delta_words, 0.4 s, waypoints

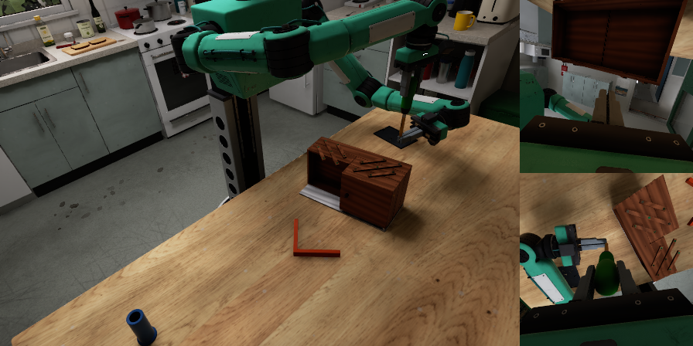R 385 427 877, -1 100 0, -88 -1 -48, 34. L 395 595 881, -92 14 -35, 36 0 -93, 2. Base. Camera 1544, -6 61 79, 100 10 0

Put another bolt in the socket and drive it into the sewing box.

R down 7 away 1 tipaway 0 close 34 L up 1 tipaway 0 close 2 B500500500
